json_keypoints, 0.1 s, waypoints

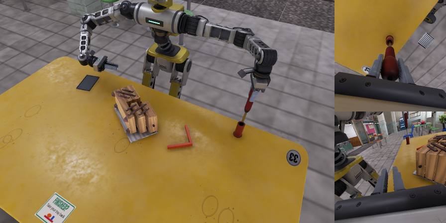R 326 -163 161, -26 96 -11, 97 26 0, 14. L 344 648 288, 1 -2 -100, -94 -34 0, 34. Base. Camera 1209 666 1008, -60 -32 -73, -47 88 0
{"right": {"points": [357.3, -277.9, 174.8, 309.7, -167.3, 161.2, 342.3, -158.4, 161.0]}, "left": {"points": [343.6, 650.8, 407.9, 318.9, 638.7, 288.0, 369.9, 657.2, 287.9]}, "base": [0.0, 0.0, 0.000]}

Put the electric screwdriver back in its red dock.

{"right": {"points": [357.1, -277.1, 175.4, 309.5, -166.5, 161.2, 342.1, -157.7, 161.0]}, "left": {"points": [343.2, 650.5, 384.9, 336.0, 644.1, 264.8, 355.1, 651.0, 265.0]}, "base": [-0.8, 0.0, 0.000]}
